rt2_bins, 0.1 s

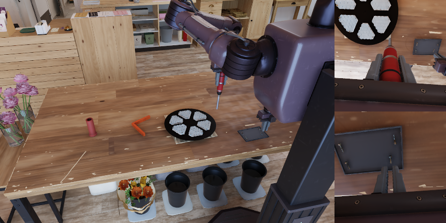R 358 -163 815, 0 0 -100, 6 -100 0, 8. L 452 95 1086, 0 0 -100, 0 -100 0, 29. Base. Camera -520 563 1644, 80 -16 -58, -20 -98 -1

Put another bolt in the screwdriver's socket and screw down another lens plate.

0 128 128 126 128 128 128 234 128 128 128 128 128 128 254 128 128 128
